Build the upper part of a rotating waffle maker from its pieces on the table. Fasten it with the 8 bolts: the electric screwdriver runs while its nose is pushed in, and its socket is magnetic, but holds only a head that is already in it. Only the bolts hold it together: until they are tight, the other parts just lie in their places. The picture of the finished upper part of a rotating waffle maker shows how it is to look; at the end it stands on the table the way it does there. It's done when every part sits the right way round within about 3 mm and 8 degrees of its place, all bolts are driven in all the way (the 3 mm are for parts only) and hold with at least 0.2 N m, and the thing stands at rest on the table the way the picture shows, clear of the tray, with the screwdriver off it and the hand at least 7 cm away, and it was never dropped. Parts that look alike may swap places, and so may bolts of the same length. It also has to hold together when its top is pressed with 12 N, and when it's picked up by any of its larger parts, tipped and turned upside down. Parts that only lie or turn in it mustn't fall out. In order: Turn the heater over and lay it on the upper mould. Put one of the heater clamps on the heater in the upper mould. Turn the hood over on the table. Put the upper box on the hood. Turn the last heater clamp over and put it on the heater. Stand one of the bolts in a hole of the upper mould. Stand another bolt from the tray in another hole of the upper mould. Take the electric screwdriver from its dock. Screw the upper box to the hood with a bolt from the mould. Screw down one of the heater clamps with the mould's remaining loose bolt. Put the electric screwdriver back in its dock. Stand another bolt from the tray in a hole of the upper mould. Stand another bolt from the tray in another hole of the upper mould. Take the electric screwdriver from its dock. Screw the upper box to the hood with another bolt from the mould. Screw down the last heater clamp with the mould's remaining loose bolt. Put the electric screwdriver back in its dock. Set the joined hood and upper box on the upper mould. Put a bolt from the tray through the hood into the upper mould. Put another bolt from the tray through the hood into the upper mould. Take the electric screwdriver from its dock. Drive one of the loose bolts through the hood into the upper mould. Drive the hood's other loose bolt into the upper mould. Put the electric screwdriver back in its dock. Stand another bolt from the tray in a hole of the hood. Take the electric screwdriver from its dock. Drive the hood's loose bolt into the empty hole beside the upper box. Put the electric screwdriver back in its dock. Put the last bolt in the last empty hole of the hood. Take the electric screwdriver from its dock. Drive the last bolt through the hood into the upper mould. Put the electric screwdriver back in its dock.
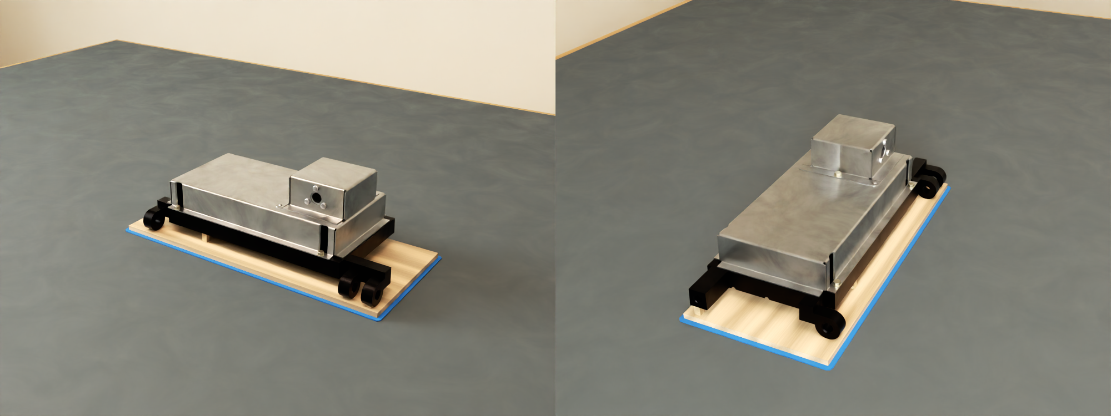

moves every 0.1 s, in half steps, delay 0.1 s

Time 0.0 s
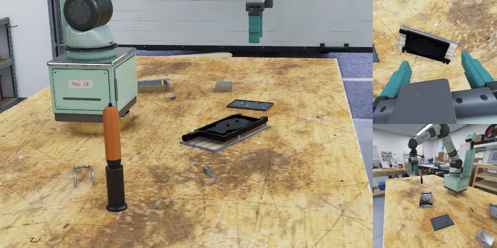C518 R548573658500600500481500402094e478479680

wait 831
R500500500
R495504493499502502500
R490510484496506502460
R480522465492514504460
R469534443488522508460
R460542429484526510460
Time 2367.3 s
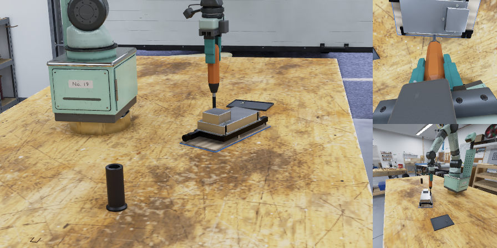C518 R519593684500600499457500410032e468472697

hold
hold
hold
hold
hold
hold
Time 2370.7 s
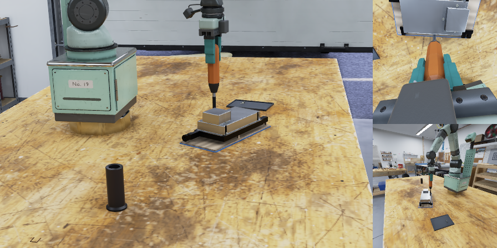C518 R519593684500600499457500410032e468472697

hold
hold
hold
hold
hold
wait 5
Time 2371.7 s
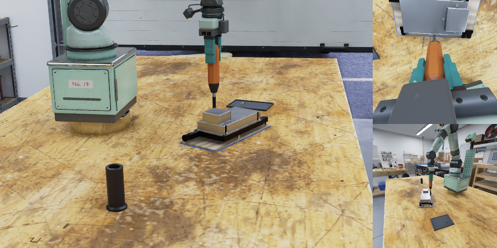C518 R519593684500600499457500410032e468472697

hold
hold
hold
hold
hold
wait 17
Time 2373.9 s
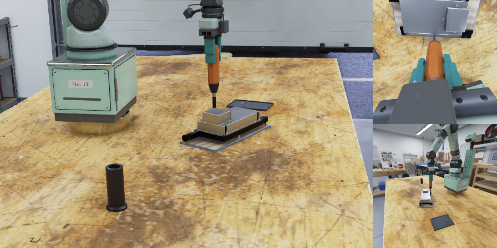C518 R519593684500600499457500410032e468472697

hold
hold
hold
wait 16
R499496502498500499500
hold
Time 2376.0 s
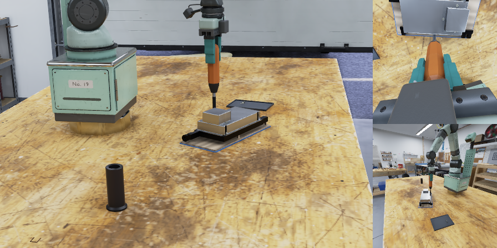C518 R519593684501600499457499410032e468471697

hold
hold
hold
hold
hold
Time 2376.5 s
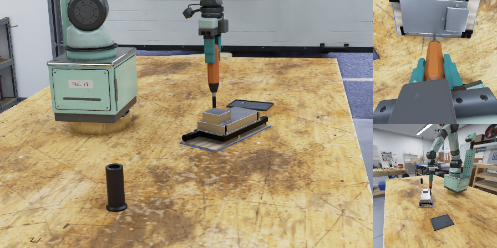C518 R519593684501600499457499410032e468471697

hold
hold
hold
hold
hold
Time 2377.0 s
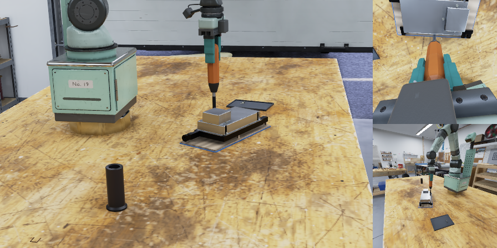C518 R519593684501600499457499410032e468471697

hold
hold
hold
hold
hold
